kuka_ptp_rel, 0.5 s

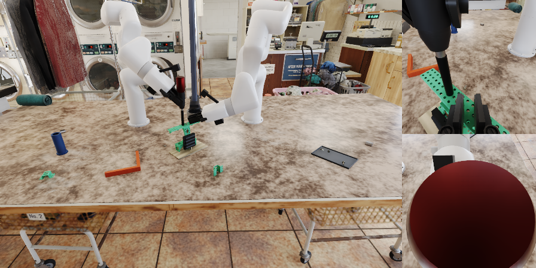R joints 16 -26 11 151 67 45 79, 374 -53 242, 11 72 -69, 99 -14 1, 29. L joints -39 9 60 149 91 60 -152, 352 11 142, -11 -94 -33, -99 11 0, 12. Camera 1271 55 525, -89 -2 -45, 0 100 -3

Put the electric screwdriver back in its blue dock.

R: PTP_REL {A1 -0.33, A2 -1.36, A3 -0.57, A4 -0.19, A5 -0.86, A6 1.45, A7 0.97}
R: GRIP(0.0)
L: PTP_REL {A1 -0.21, A2 -0.53, A3 0.03, A4 0.14, A5 -0.02, A6 0.48, A7 0.18}
L: GRIP(12.0)
